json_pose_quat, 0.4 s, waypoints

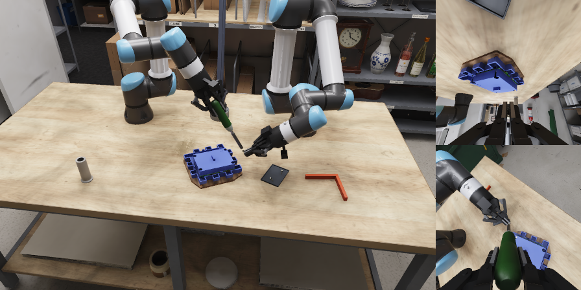R 470 55 332, 0 50 -87, 71 -61 -35, 30. L 472 183 154, 0 -79 -62, 100 1 -1, 3. Camera 1449 198 917, -79 -11 -60, -14 99 0
{"right": {"position": [0.470, 0.055, 0.332], "rotation": [0.239, -0.892, -0.371, -0.100], "gripper": 0.030}, "left": {"position": [0.472, 0.183, 0.154], "rotation": [0.306, 0.631, 0.641, -0.312], "gripper": 0.003}}

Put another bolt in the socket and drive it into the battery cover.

{"right": {"position": [0.471, 0.057, 0.328], "rotation": [0.242, -0.898, -0.355, -0.095], "gripper": 0.010}, "left": {"position": [0.470, 0.179, 0.163], "rotation": [0.306, 0.632, 0.640, -0.312], "gripper": 0.000}}
